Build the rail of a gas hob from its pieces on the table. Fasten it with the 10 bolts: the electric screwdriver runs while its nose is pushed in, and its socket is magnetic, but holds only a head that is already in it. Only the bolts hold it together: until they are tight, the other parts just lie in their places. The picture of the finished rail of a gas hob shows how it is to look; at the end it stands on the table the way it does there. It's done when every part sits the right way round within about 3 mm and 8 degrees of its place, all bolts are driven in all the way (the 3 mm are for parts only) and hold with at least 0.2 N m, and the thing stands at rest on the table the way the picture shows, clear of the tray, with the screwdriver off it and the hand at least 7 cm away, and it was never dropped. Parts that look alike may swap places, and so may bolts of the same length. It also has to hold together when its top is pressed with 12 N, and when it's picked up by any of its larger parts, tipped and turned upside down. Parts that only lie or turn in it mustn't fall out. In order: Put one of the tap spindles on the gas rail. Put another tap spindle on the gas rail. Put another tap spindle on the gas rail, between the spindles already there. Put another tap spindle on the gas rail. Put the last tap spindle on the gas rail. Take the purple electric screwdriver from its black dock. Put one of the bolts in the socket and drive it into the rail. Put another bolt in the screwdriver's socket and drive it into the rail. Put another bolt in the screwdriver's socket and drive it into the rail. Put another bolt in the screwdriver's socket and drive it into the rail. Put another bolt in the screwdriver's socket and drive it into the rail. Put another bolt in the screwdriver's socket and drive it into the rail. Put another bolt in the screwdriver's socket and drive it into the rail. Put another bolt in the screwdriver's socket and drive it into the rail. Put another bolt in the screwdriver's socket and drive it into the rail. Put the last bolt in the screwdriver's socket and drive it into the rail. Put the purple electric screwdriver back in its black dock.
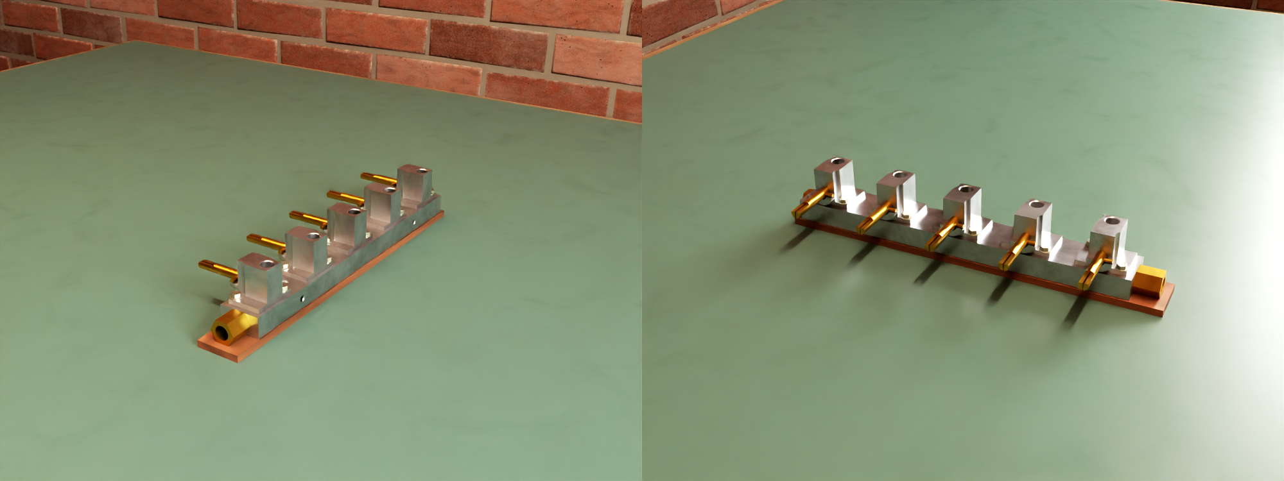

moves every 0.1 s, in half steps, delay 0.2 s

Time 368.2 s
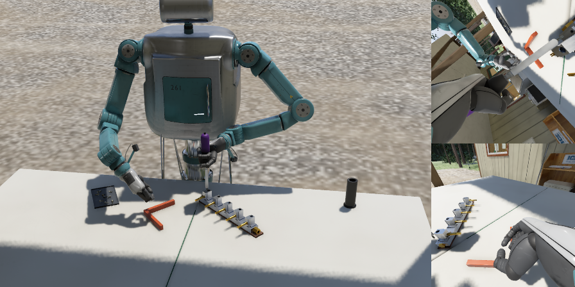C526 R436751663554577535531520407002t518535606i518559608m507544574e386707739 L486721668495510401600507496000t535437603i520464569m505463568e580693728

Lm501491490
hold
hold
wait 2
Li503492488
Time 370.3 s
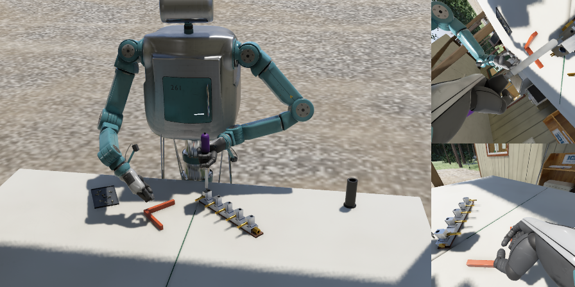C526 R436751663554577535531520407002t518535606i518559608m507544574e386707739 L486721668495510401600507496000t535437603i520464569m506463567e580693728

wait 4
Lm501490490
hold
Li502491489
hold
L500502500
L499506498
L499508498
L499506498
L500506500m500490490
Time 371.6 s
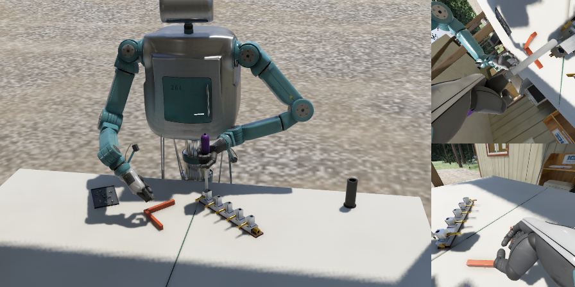C526 R436751663554577535531520407002t518535606i518559608m507544574e386707739 L486722668495510401600507496000t535437603i520463569m506463567e580694728

L502506499
L502506499
Le499498494
L500502500
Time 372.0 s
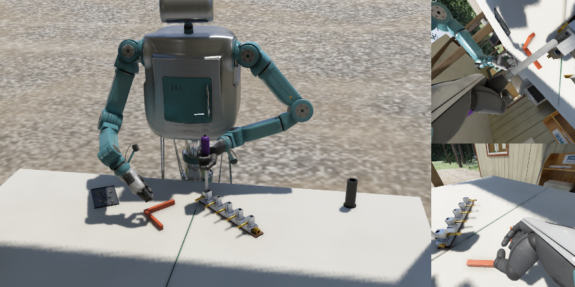C526 R436751663554577535531520407002t518535606i518559608m507544574e386707739 L486723668495510401600507496000t535437603i520463569m505463567e580694728

L501502497
L499502498
L498502501
L500504500
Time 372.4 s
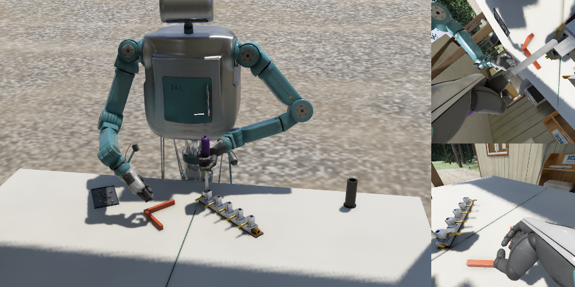C526 R436751663554577535531520407002t518535606i518559608m507544574e386707739 L486724667495510401600507496000t535437603i520463569m505463567e580694728

L500504500i503492488
L500504500
L501504502
hold
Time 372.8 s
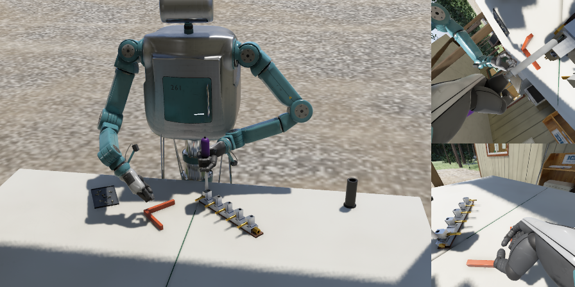C526 R436751663554577535531520407002t518535606i518559608m507544574e386707739 L486725667495510401600507496000t535437603i520464569m505463567e579694728

L500498500
L500498500
Li502492488
hold
Lm501490491
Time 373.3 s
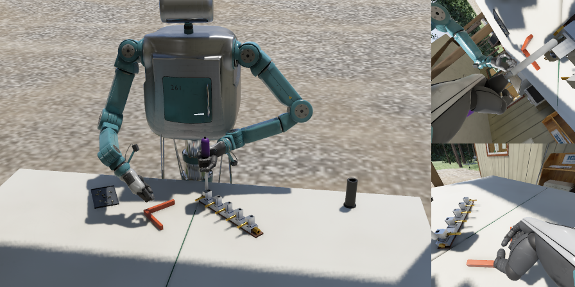C526 R436751663554577535531520407002t518535606i518559608m507544574e386707739 L486725668495511401600507496000t536437603i520464569m505463567e579694728

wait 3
L500500500
L501502497m501491490
L501502497500500500500i501492488
L502500499
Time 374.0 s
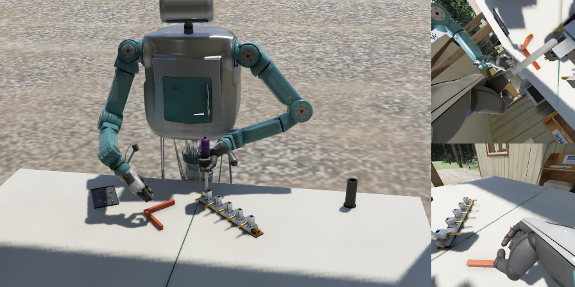C526 R436751663554577535531520407002t518535606i518559608m507544574e386707739 L486725668495510401600507496000t536437603i520464569m506463568e579694728

L503500501
L503502501
L501502502
L501502502
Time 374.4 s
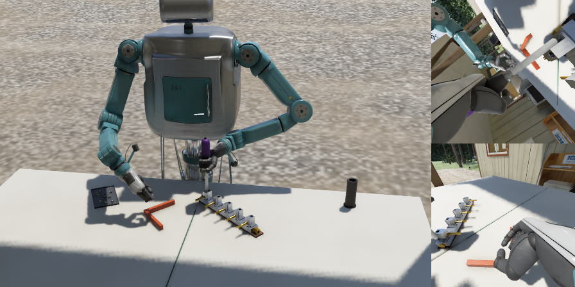C526 R436751663554577535531520407002t518535606i518559608m507544574e386707739 L486725667495510401600507496000t535437603i520464569m506463568e579694728

L499502503
L499502503
L499502503
L498502504m500491490
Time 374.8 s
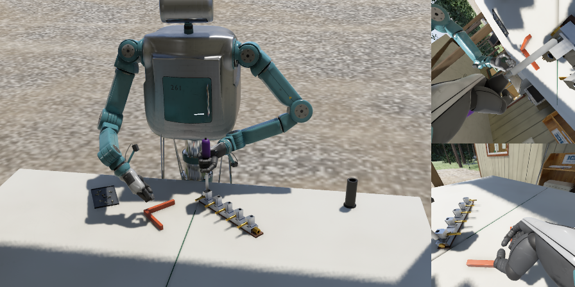C526 R436751663554577535531520407002t518535606i518559608m507544574e386707739 L486726668495510401600507496000t535437603i520464569m506463568e579695728

L497502502
L497502499i502492488
hold
L499500498
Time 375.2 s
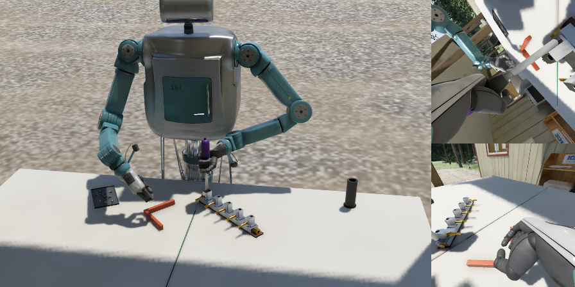C526 R436751663554577535531520407002t518535606i518559608m507544574e386707739 L486726668495510401600507496000t535437603i519464569m505463567e579695728

L498502497
L500502496
L502502496
hold
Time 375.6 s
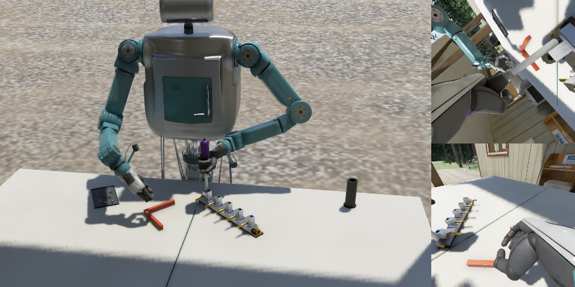C526 R436751663554577535531520407002t518535606i518559608m507544574e386707739 L486727668495510401600507496000t535437603i520464569m505463567e578695728

L503500498
L504500500
L504500500
L504500502
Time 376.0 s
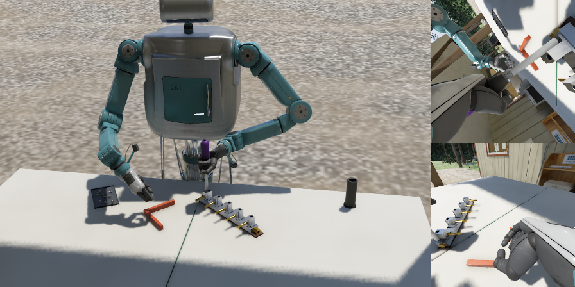C526 R436751663554577535531520407002t518535606i518559608m507544574e386707739 L486727667495511401600507496000t535437603i520464569m505463568e579695728

hold
L502500503m501491490
L500500504
L499500503500500500500
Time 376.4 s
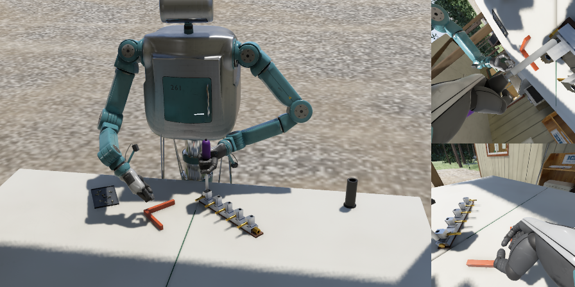C526 R436751663554577535531520407002t518535606i518559608m507544574e386707739 L487727667495511401600508496000t535437603i520464569m505463567e579695728

L498500504
L497500502i503491489
L495502503
L496502500
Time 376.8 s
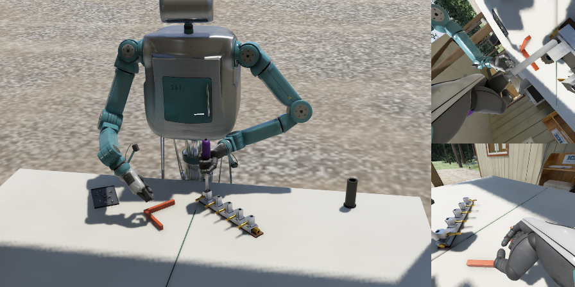C526 R436751663554577535531520407002t518535606i518559608m507544574e386707739 L487727668496510401600508496000t535437603i520464569m505463567e579695729

L497500499
L501500497
hold
L502500499
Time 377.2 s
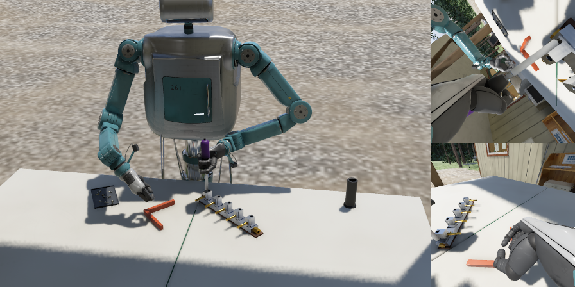C526 R436751663554577535531520407002t518535606i518559608m507544574e386707739 L486727668495510401600507496000t535437603i520464569m505463567e578695728

Li502492488
hold
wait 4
R495500503
R487500513498502504500
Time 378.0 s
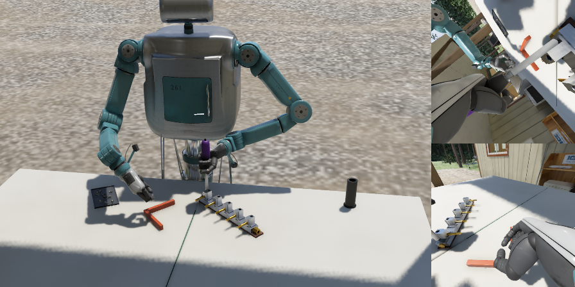C526 R436751663554577535531520407002t518535606i518559608m507544574e386707739 L486727668495510401600508496000t535437603i520464569m505463567e579695728

R473502525494504510500 L498502501498500501500
R453506542490508518500 L498506501
R436508554487510521500 L501508502
R429508558485512523500 L501508502i501491489
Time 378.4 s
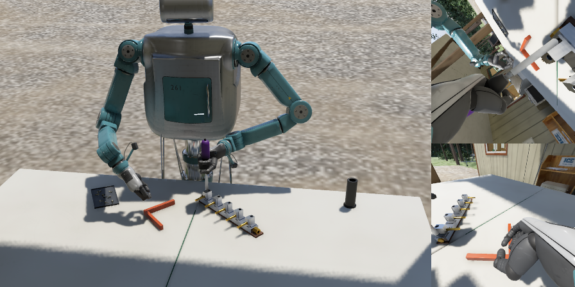C526 R431751667550581531528518406002t518535606i518559608m507544574e383708743 L486727668495510401600508496000t535437603i520464569m505463567e578695728

R428508556486512524500 L501510502497498499500
R428510551487512526500
R429510549487512526500 L501508502
R432510549486510524500
